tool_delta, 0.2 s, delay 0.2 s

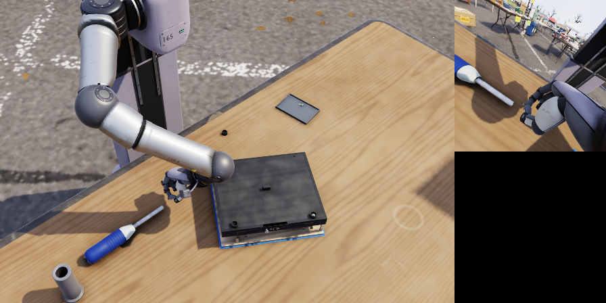R -132 992 678, -29 93 -24, -66 -1 75, 0, tips 15 33 90, 16 44 92, 6 37 55, -9 35 50. Base. Camera 1788, 1 77 64, 100 -1 0

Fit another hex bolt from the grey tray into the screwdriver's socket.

R500500500t500504497i501497498r500500500 B500500500
